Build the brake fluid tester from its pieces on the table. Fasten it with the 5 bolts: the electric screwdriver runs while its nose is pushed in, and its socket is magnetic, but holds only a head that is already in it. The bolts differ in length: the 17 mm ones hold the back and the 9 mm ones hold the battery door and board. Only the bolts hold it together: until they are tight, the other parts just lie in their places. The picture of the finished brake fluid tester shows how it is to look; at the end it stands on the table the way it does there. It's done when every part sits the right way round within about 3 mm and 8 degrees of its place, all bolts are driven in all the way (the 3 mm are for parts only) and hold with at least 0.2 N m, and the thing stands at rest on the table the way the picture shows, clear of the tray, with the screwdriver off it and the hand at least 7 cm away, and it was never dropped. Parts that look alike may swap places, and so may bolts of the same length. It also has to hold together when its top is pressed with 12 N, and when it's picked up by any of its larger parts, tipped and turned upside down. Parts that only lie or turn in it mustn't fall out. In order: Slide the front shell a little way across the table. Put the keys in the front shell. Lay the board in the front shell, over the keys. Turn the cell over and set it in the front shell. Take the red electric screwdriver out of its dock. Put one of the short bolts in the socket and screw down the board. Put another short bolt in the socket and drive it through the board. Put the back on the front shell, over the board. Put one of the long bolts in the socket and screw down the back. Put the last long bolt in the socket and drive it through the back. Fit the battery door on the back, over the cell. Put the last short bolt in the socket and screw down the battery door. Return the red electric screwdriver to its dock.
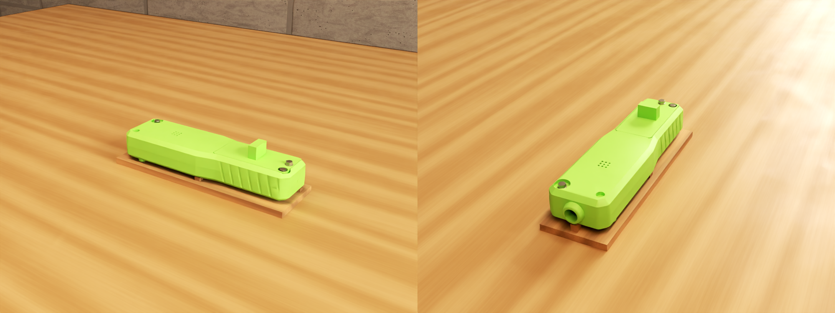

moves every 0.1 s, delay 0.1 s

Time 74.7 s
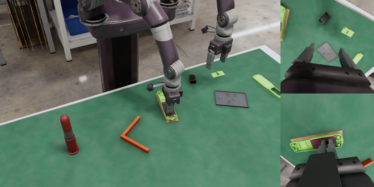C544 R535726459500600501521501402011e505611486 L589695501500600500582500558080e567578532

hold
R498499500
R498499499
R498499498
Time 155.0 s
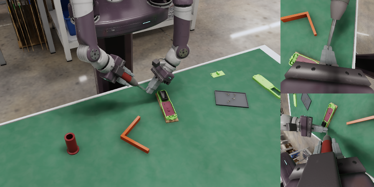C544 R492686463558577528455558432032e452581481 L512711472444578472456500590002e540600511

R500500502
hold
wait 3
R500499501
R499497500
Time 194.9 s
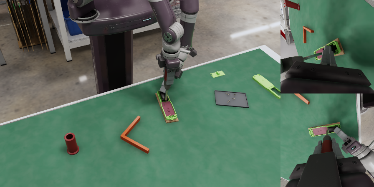C544 R533694472501600501478499598032e495583496 L529721484458566437536575555000e550615526

R500501501
R499501501
R499501500
R499501500
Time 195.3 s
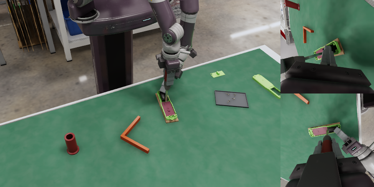C544 R533695472501600501478499598032e496583496 L529721484458566437536575555000e550615526

R499501500
hold
R500499500
hold
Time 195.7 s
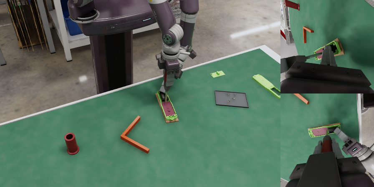C544 R532696472501600501478499598032e496584496 L529721484458566437536575555000e550615526

hold
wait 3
R499500500
R499501500
R499503500
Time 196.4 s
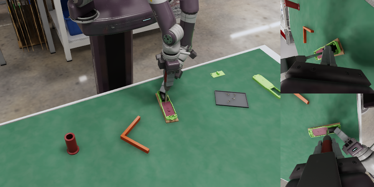C544 R533696472501600501478499598032e496584496 L529721484458566437536575555000e550615526

R500505500
R500505500
R500505501
R499505501
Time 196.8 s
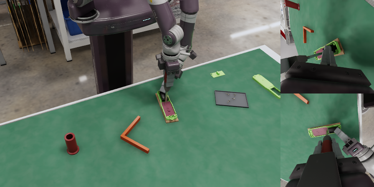C544 R533697472501600501478499598032e496585495 L529721484458566437536575555000e550615526

hold
R498505500
R498506500
R498505500
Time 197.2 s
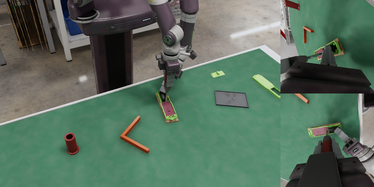C544 R533697472502600501478500597032e496585495 L529721484458566437536575555000e550615526

R498505501
hold
R498505501
hold
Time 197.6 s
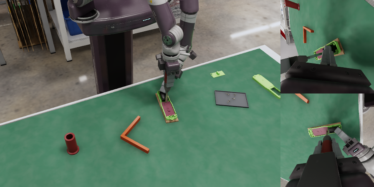C544 R533697472502600501478500598031e496585495 L529721484459566437536575555000e550615526

hold
hold
hold
R498505501
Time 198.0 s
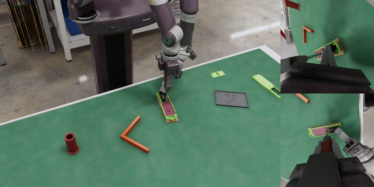C544 R533697472502600500478500598032e496585495 L529721484459566437536575555000e550615526

hold
hold
hold
hold
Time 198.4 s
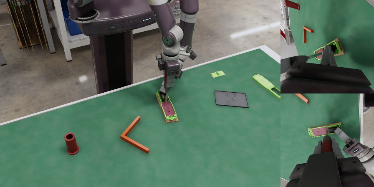C544 R533697472502600501478500598032e496585495 L529721484459566437536575555000e550615526

hold
hold
R498505501
R498505501
